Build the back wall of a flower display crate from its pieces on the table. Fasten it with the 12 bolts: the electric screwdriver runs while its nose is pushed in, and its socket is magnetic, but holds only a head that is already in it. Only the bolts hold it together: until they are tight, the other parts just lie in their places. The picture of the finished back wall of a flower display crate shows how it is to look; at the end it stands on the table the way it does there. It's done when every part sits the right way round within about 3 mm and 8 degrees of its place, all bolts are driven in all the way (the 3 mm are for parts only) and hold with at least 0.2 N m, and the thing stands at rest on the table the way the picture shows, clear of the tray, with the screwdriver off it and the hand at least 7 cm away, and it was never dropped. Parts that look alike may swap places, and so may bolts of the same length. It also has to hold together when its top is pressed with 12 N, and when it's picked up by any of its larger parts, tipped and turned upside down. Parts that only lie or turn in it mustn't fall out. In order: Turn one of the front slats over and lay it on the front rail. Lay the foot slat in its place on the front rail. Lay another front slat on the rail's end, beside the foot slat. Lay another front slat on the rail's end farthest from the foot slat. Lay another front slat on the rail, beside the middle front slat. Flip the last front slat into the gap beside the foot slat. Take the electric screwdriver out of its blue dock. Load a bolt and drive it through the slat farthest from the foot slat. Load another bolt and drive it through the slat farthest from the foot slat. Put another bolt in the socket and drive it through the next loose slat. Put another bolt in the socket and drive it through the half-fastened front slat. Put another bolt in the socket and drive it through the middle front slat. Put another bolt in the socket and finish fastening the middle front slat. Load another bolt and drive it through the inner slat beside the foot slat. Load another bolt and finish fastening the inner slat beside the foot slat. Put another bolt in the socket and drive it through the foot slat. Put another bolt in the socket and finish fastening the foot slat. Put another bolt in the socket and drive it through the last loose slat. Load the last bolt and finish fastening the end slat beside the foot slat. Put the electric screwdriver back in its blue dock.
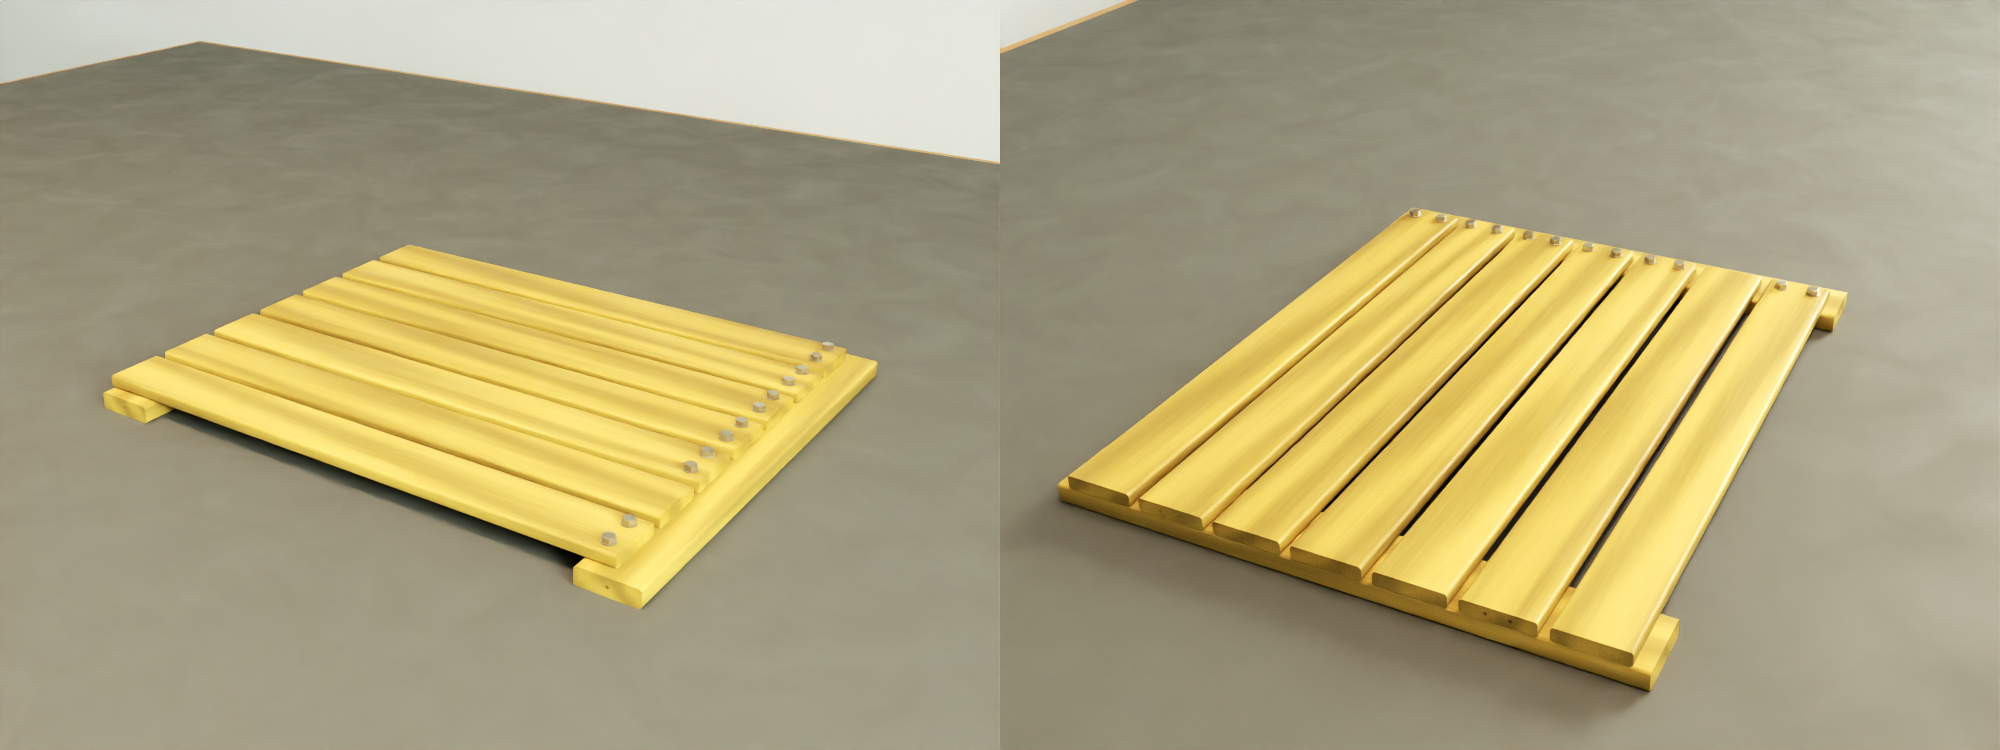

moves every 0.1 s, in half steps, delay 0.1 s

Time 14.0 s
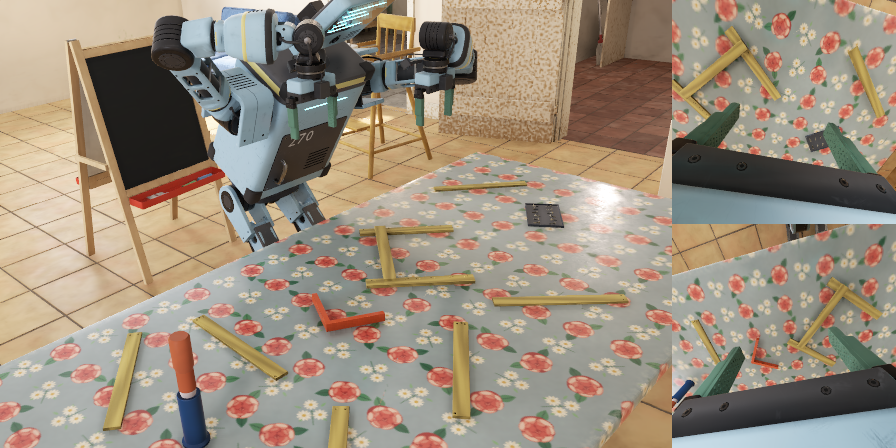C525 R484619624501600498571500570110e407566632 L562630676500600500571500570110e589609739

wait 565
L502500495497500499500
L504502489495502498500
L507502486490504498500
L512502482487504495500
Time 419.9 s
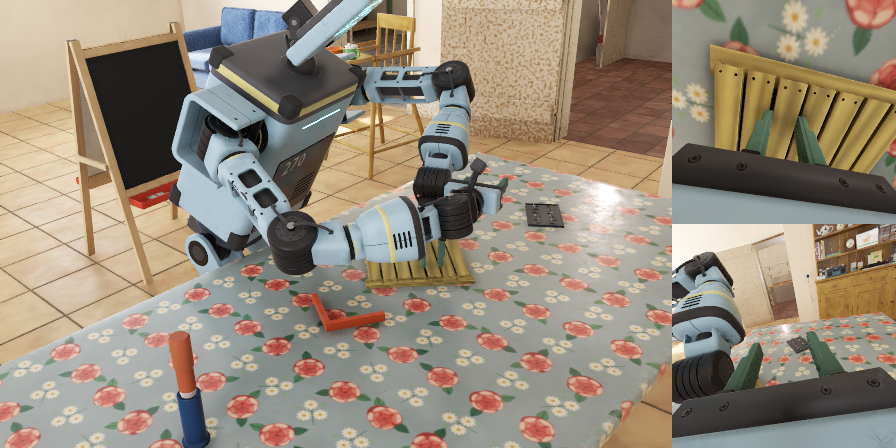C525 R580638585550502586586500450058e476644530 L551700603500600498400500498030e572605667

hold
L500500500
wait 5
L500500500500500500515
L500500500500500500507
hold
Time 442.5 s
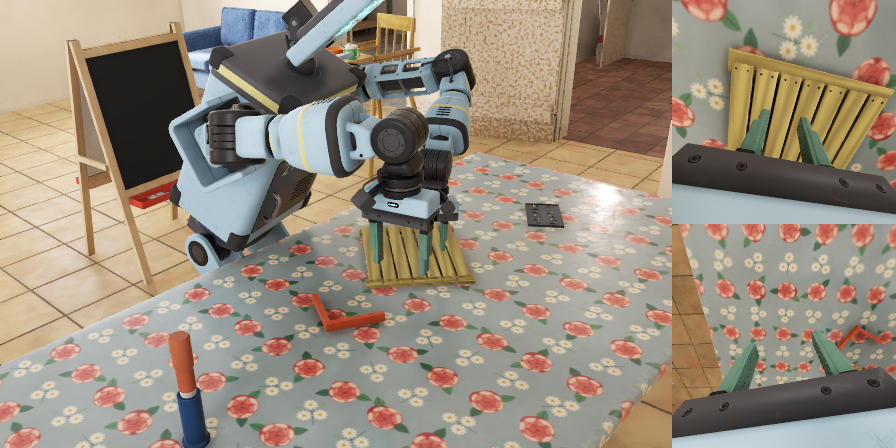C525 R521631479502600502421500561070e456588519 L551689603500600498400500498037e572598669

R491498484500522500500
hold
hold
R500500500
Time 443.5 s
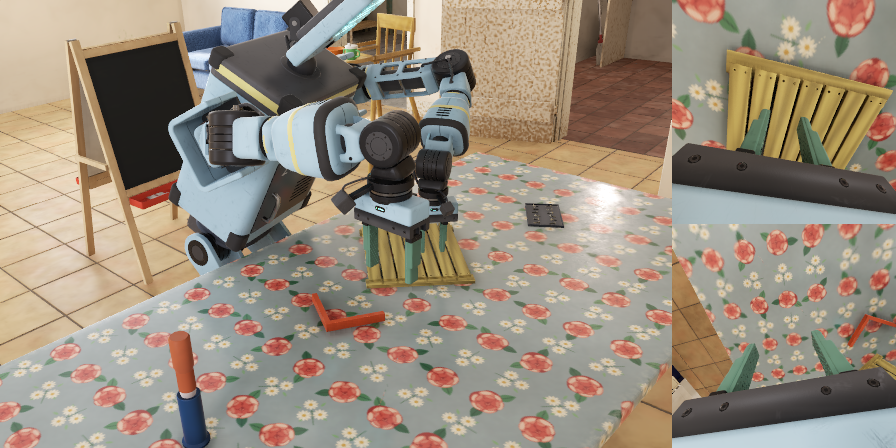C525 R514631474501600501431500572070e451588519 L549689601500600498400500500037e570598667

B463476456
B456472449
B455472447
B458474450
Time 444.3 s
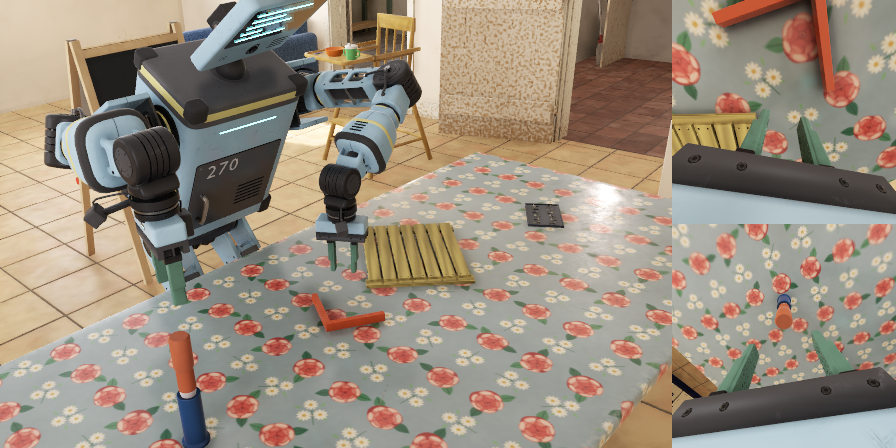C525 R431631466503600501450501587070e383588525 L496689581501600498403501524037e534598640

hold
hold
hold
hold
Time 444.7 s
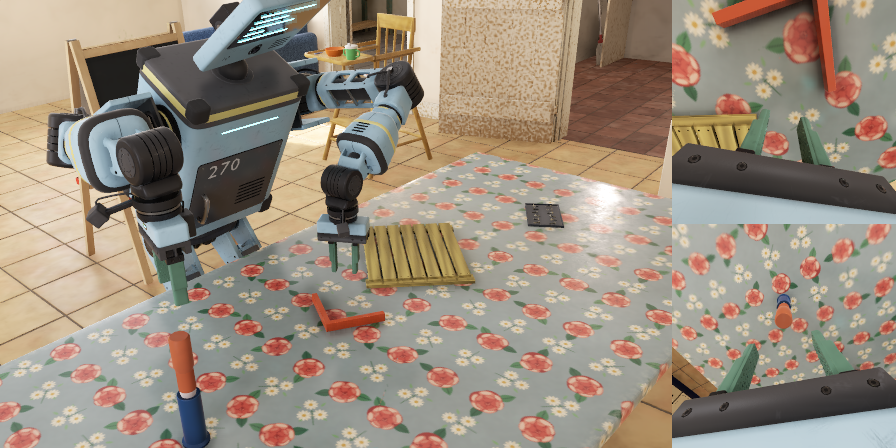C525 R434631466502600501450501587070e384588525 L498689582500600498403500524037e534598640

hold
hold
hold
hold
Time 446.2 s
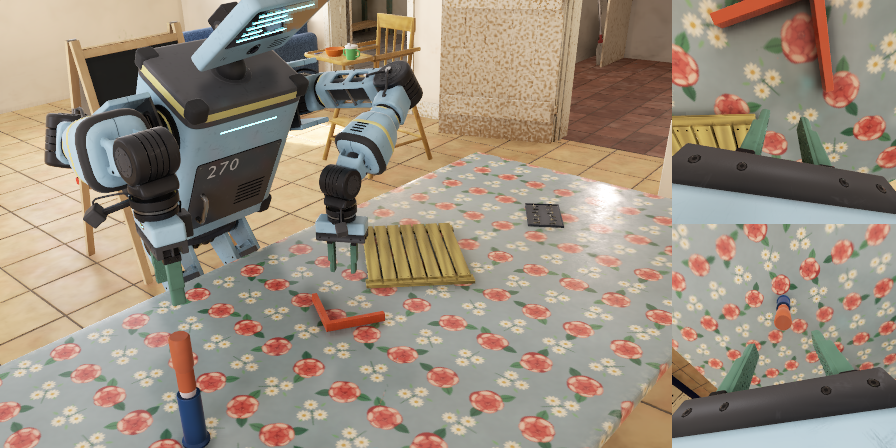C525 R433631466502600501450501587070e384588525 L497689582500600498403500524037e534598640

R499548498
R501562497
R501568497
R500568500
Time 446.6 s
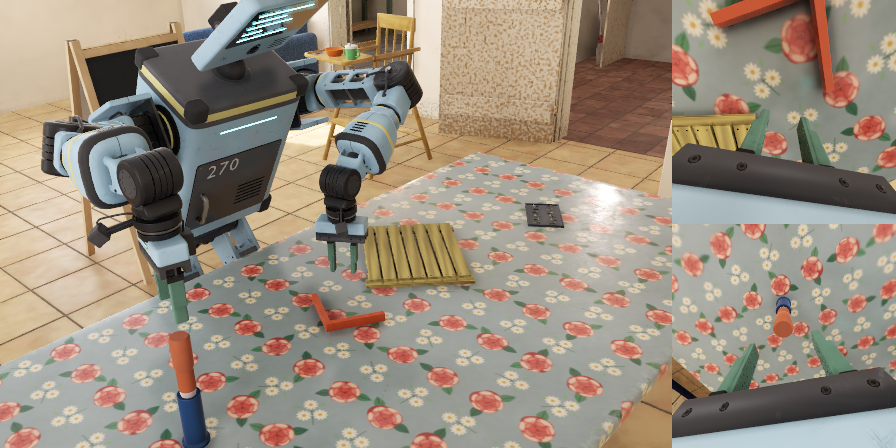C525 R433642466502600501450500587070e381593523 L497689582500600498403500524037e534598640

R500560500
R500550500
R500538500
R500526500
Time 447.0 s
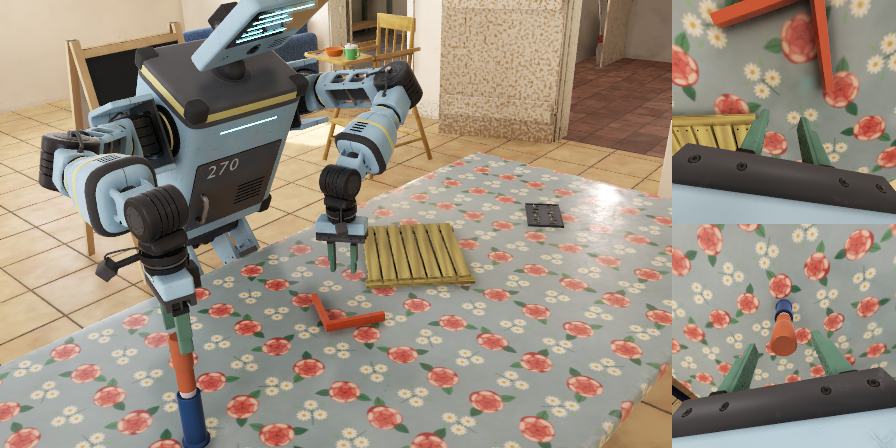C525 R433655466502600501450500587070e380598522 L497689582500600498403500524037e534598640

R500512500
hold
hold
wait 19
R500500500500500500476
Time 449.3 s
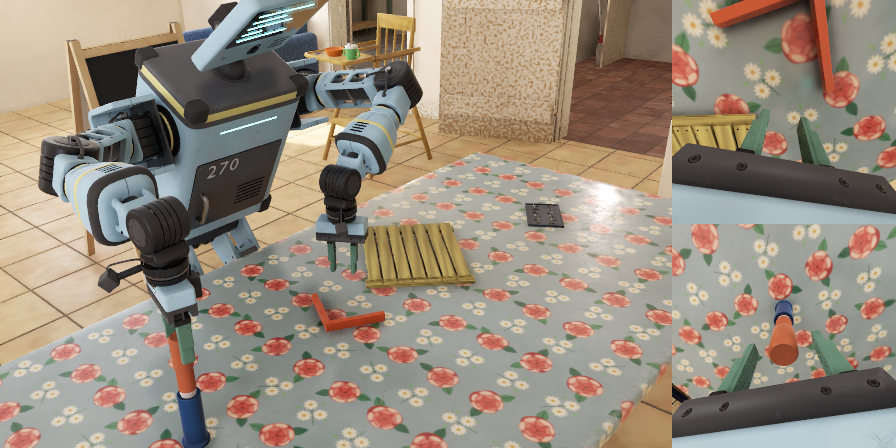C525 R433657466502600501450501587070e380599522 L497689582500600498403500524037e534598640

R500508500
R500518500
R500532500
R502540499
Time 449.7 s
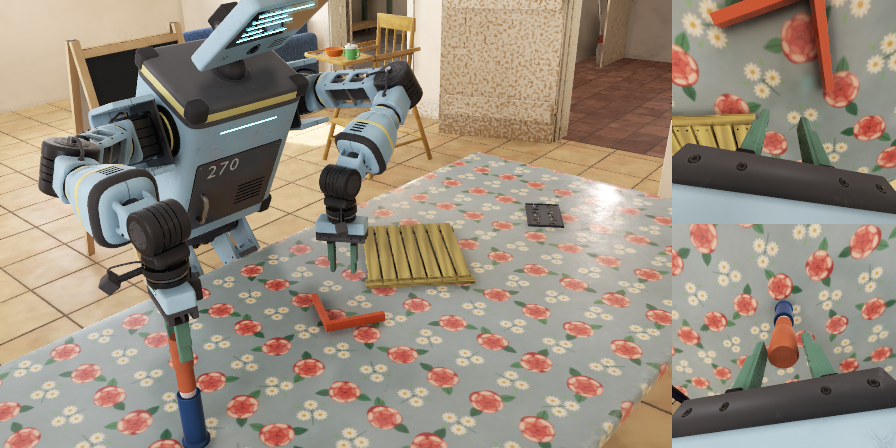C525 R433659466502600501450501587046e380599522 L497689582500600498403500524037e534598640

R500538500
R500528500
R500514500
hold
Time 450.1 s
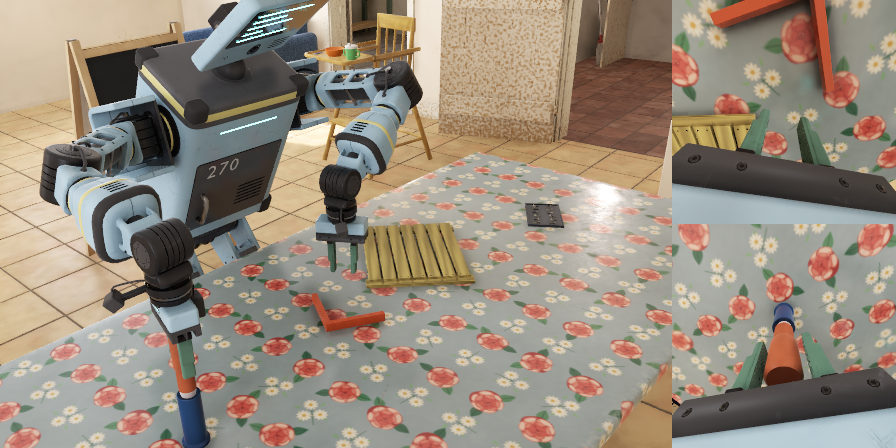C525 R433667466502600501450500587046e380603521 L497689582500600498403500524037e534598640

hold
R500500500500500500460
R500500500500500500460
R500500500500500500462
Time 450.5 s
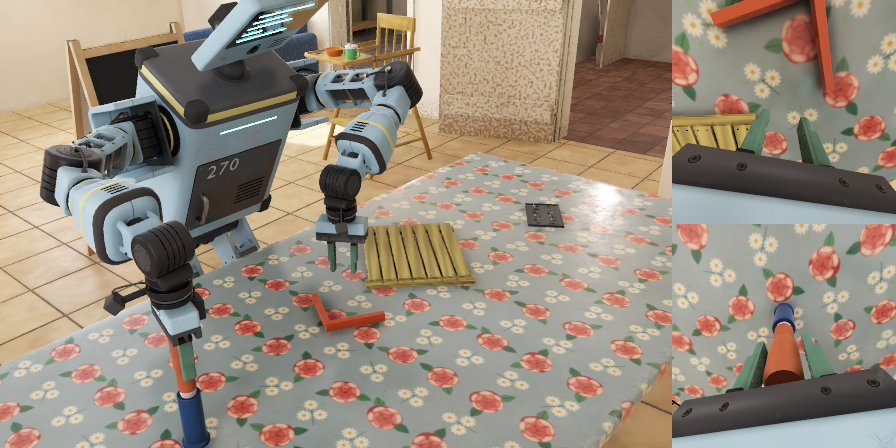C525 R433667466502600501450501587038e380603521 L497689582500600498403500524037e534598640

hold
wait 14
R500494500
R500486500
R500466500
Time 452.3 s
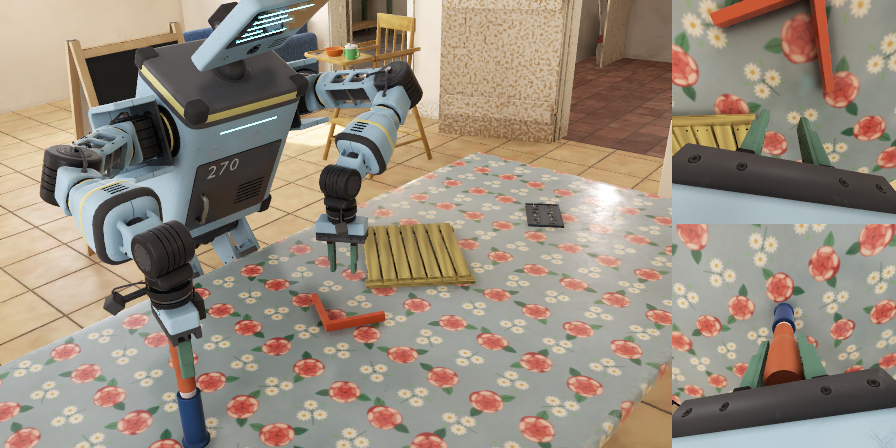C525 R433666466502600501450500587034e380602521 L497689581500600498403500524037e534598640

R501446502
R501432502e502468505
R500426500
R500424500
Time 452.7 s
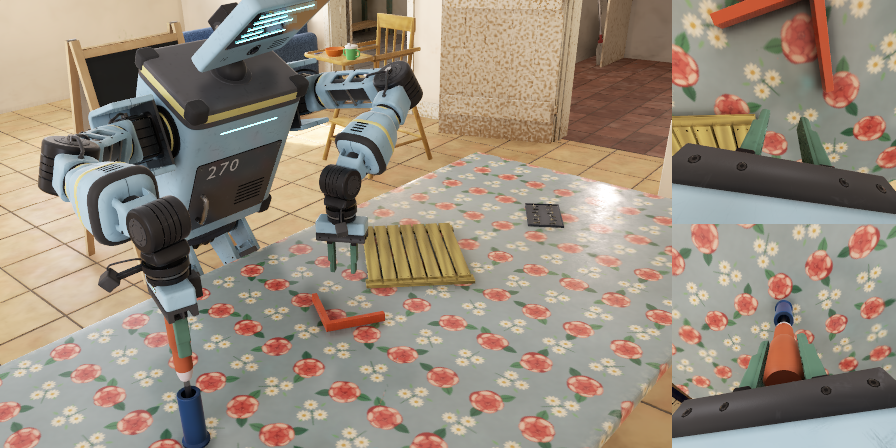C525 R433653466502600501450500587034e380597522 L497689582500600498403500524037e534598640

R501422502
R508432509502498499500
R521446523503494497500
R540462541503490497500
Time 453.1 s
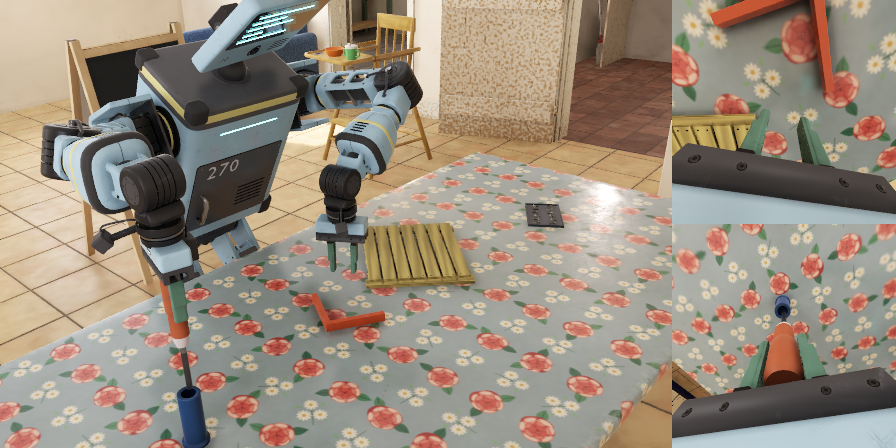C525 R436639468503600502448500586034e382591524 L497689581500600498403500524037e534598640

R554480559505486496500
R566490569508482492500
R571496576509480492500e512490501
R571498578508480492500
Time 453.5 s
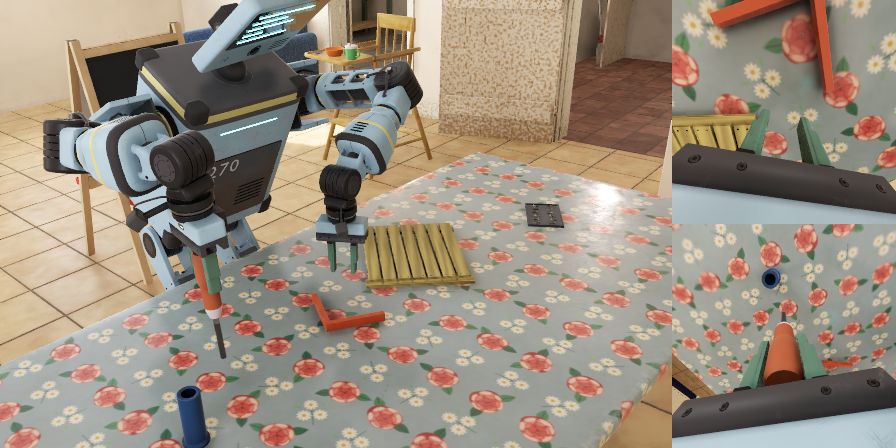C525 R449636483507599507438499578034e383589524 L497689582500600498403500524037e534598640

R574498579507480490500
R571500578508480492500
R569494577507482490500
R571496576507482490500
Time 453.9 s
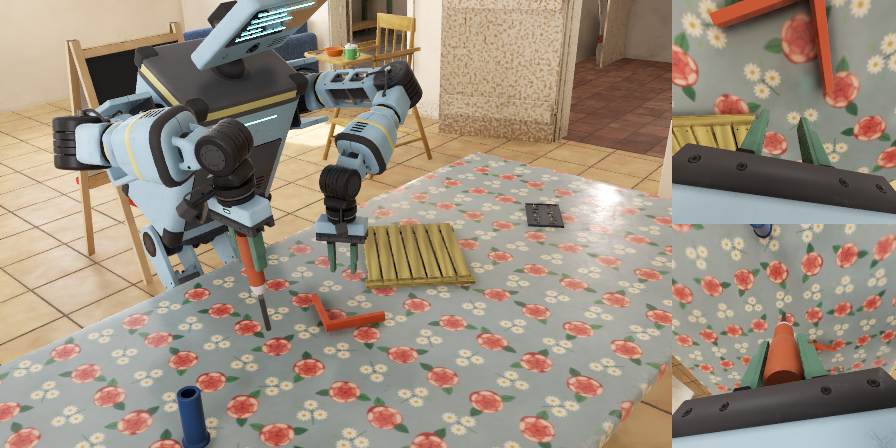C525 R463636498511599513428499570034e387589524 L497689581500600498403500524037e534598640

R571498578509480490500e536496506
R573500577506480489500
R571500578506482489500
R572498580506482489500
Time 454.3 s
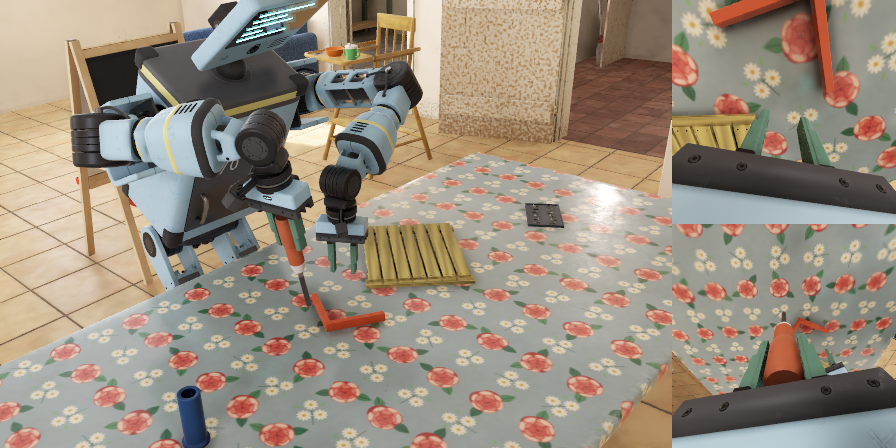C525 R480636517517596520418503557034e397588526 L497689582500600498403500524037e534598640

R571496578504482489500
R571494578504480489500
R572496580506480489500
R571496578505482487500e552500519
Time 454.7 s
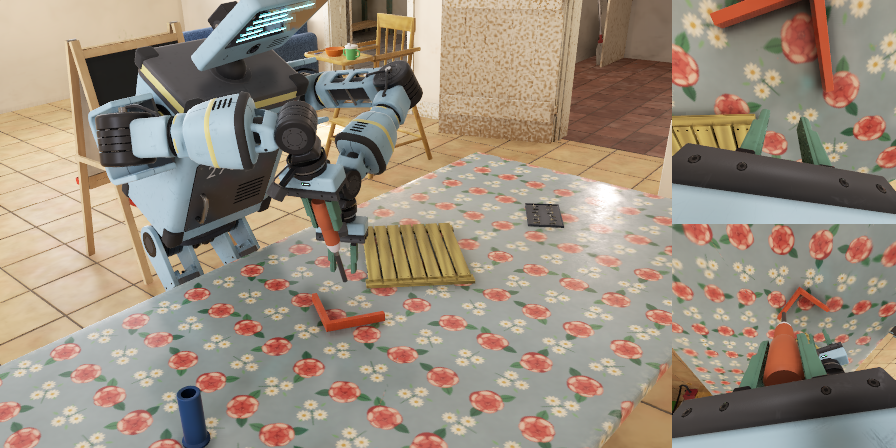C525 R496635534521594526411508545034e408589528 L497689582500600498403500524037e534598640

R571496576505482487500
R567496573503484488500
R561496569503484488500
R548498555502488490500
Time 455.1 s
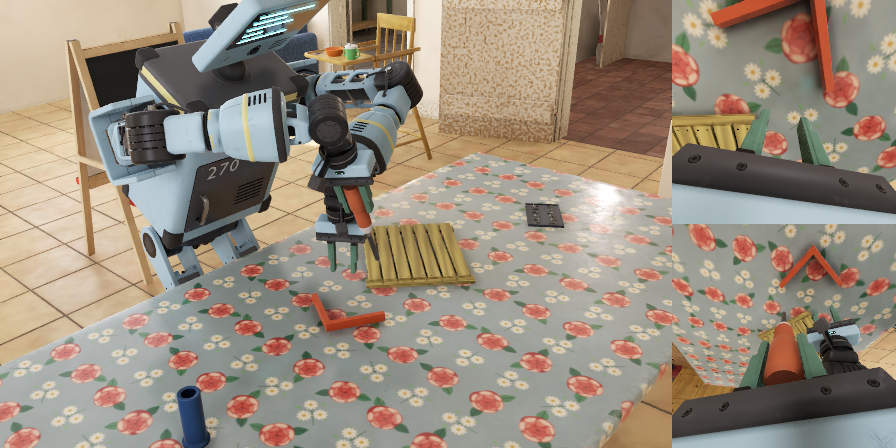C525 R509635548526591531407514535034e417590532 L497689582500600498403500524037e534598640

R534498537501492493500
R520498520502494495500
R508498508
hold
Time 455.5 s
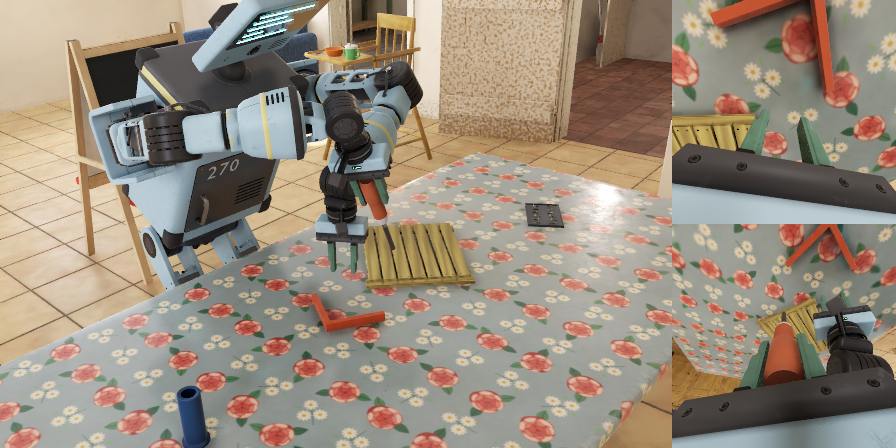C525 R516635555528590534406518529034e424591535 L497689582500600498403500524037e534598640

hold
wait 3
B500502500
B500505500
R501498502 B500509500
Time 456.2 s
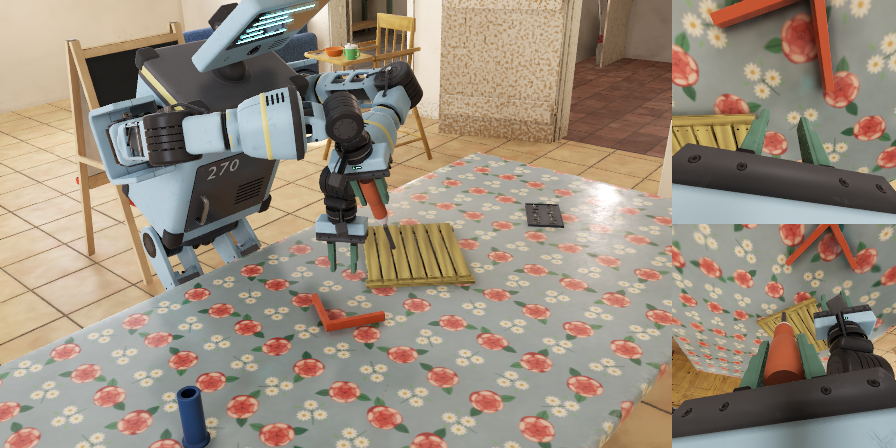C525 R516635555528590534406518529034e424591535 L497689582500600498403500524037e535598640

B500513500
B500518500
B500521500
B500524500
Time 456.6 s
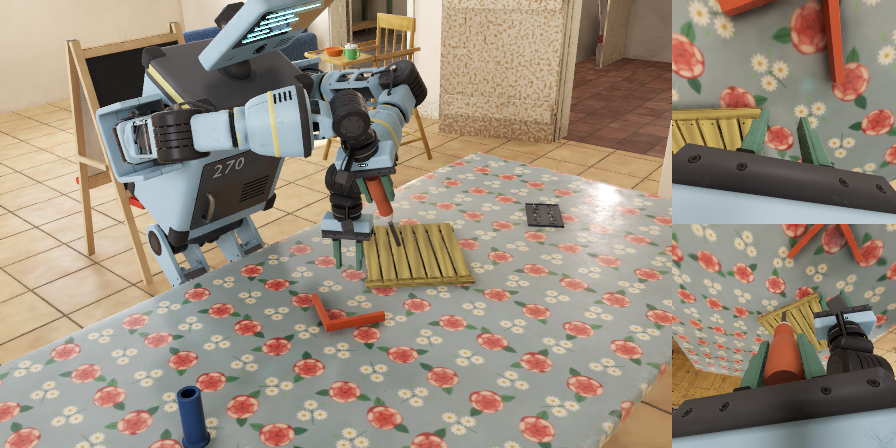C525 R521635560528590534406518529034e430591541 L502689586500600498403500524037e540598646

B500528499
B500531499
B500533500
B500534500
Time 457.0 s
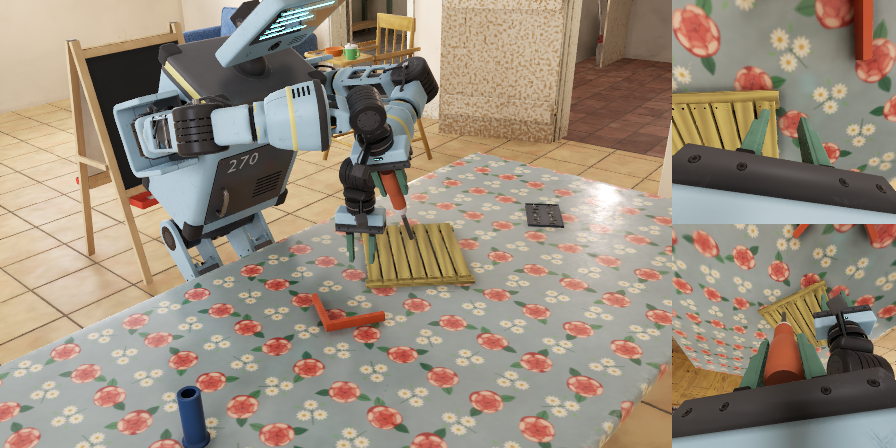C525 R528635567528590534406518529034e436591547 L510689594500600498403500524037e547598652

B500536500
B500537499
B500538499
B500538500
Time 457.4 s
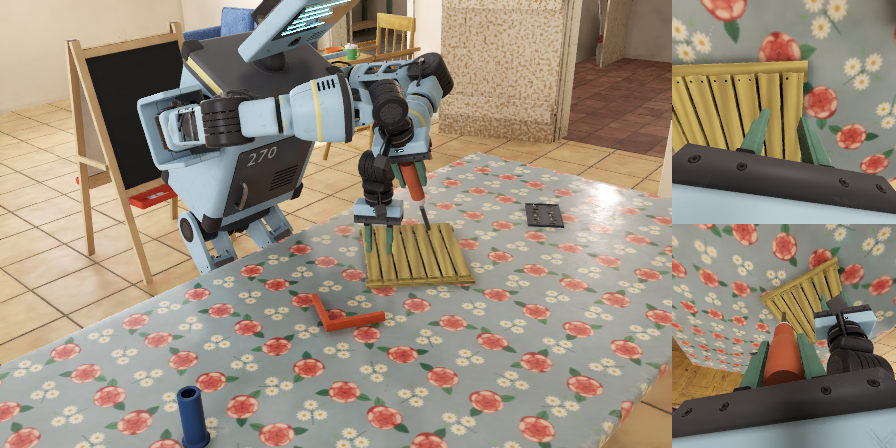C525 R540635580528590534406518530034e450591561 L522689606500600498403500524037e561598666

B500537500
B500537500
B500536499
B500534499
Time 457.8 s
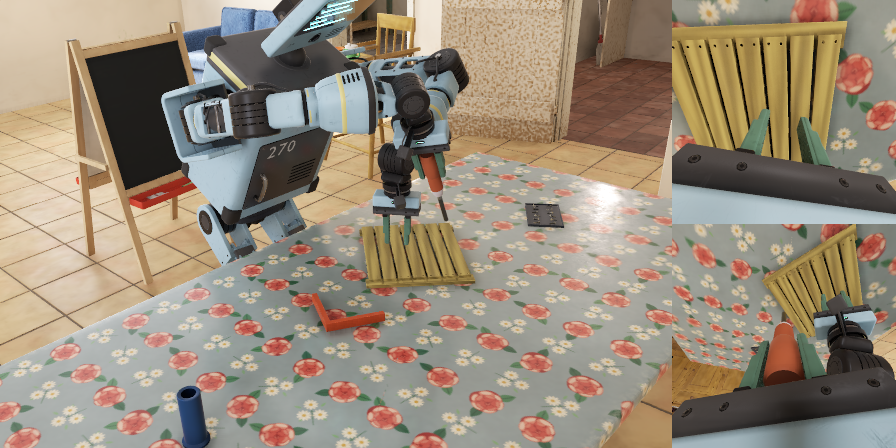C525 R552635591528590534406518530034e461591573 L534689618500600498403500524037e572598677

B500531500
B500529500
B500527500
B500523500
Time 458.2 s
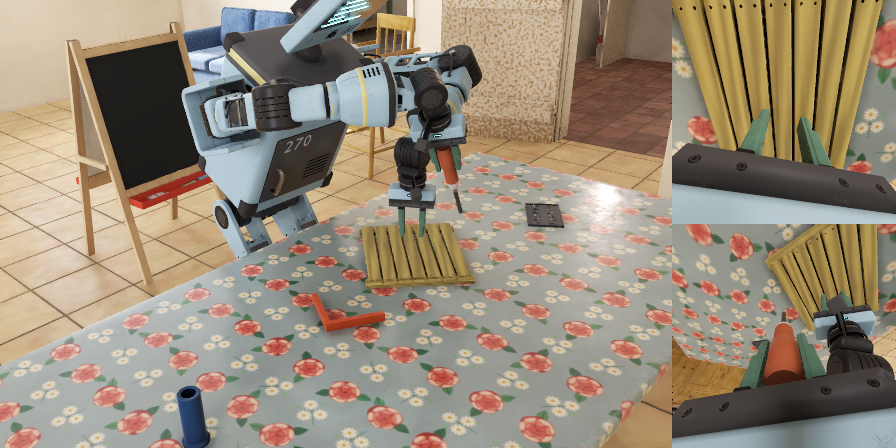C525 R562635601528590534406518530034e470591582 L543689627500600498403500524037e581598686

B500520500
B500516499
B500512499
B500508500
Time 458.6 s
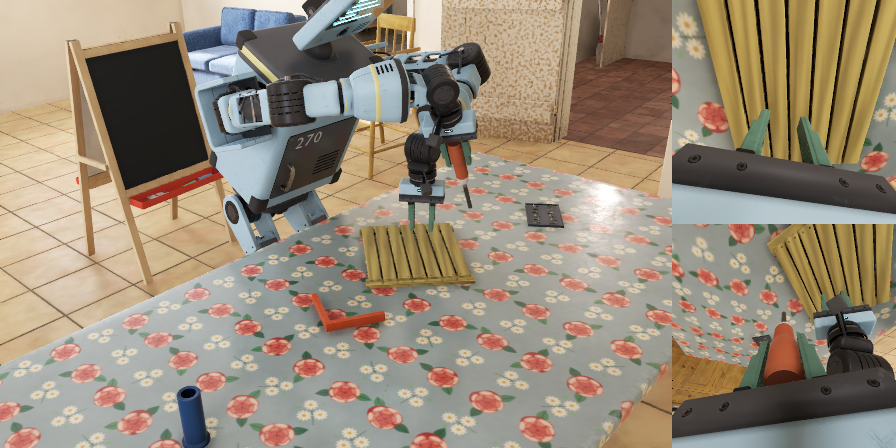C525 R567635606528590534406518530034e475591586 L549689632500600498403500524037e586598691

hold
hold
hold
hold
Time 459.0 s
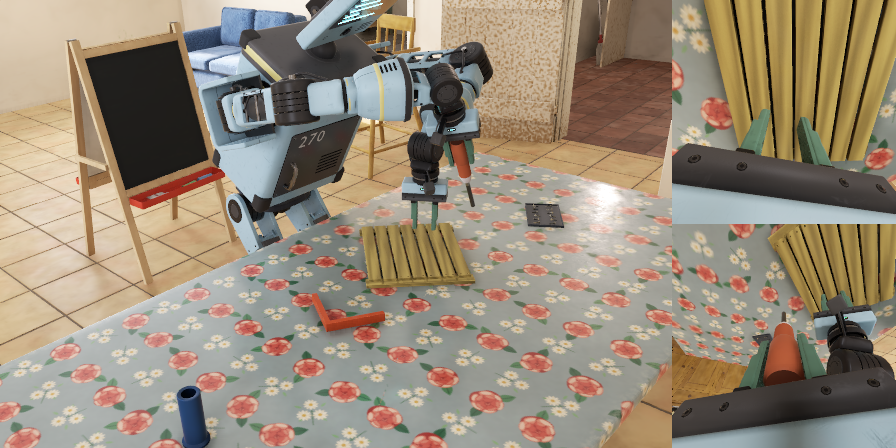C525 R568635607528590534406518530034e476591588 L550689634500600498403500524037e587598692

hold
hold
hold
hold
